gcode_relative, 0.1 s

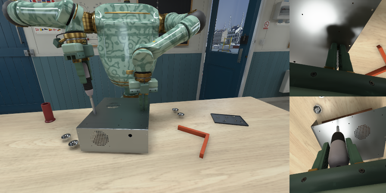R 463 -178 253, 2 9 -100, -97 22 0, 36. L 460 33 118, 0 0 -100, -1 100 0, 6. Base. Camera 981 -32 364, -93 13 -35, 14 99 -1

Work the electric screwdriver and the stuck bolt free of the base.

T1 G91 G1 X0.8 Y-0.4 Z0.0 A0.0 B0.0 C2.9 S35.6
T2 G91 G1 X0.0 Y0.0 Z0.0 A0.0 B0.0 C0.0 S3.2
